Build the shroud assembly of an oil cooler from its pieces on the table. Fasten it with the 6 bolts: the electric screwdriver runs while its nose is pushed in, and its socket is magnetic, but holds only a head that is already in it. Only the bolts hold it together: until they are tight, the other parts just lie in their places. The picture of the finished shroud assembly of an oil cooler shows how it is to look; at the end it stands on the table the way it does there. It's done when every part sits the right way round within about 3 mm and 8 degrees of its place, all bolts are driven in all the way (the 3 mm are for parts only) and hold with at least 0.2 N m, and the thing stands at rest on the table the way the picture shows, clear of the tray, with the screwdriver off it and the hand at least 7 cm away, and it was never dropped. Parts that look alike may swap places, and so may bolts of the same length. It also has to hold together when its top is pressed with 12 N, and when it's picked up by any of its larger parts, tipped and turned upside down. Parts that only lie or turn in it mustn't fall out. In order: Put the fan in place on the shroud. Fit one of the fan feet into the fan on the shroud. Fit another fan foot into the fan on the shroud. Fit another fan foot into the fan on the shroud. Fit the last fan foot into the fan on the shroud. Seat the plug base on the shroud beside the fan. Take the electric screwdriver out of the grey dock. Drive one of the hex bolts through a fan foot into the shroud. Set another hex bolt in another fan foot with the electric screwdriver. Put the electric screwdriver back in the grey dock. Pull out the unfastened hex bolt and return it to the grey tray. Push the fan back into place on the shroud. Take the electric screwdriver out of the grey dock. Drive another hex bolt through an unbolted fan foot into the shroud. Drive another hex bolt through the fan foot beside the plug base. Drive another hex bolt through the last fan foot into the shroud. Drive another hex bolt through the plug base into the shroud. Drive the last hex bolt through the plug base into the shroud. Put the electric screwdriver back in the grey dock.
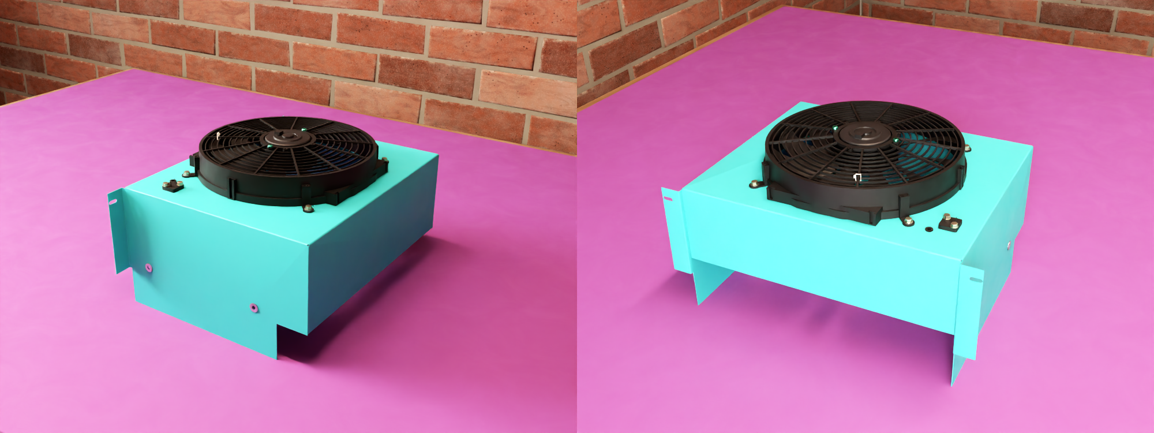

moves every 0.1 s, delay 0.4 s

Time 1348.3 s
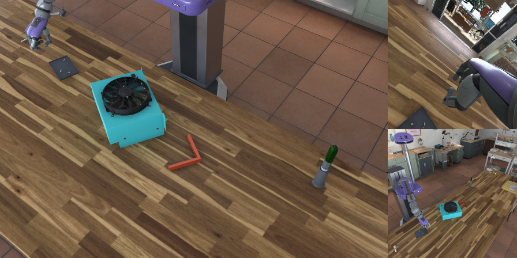C550 R329784602502600492444495417008t518529604i518566605m506536587r492532578l482533571e362735645

B504451499
B503457499
B503465500
B502472500
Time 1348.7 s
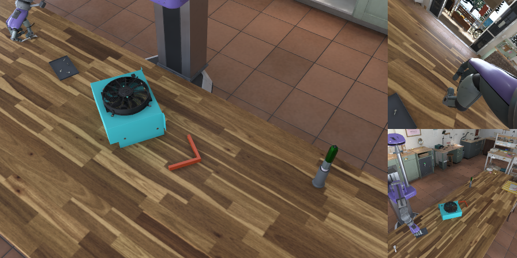C550 R307784616502600492444495417008t518529604i518566605m506536587r492532578l482533571e340735659

B502479500
B501487500
hold
hold
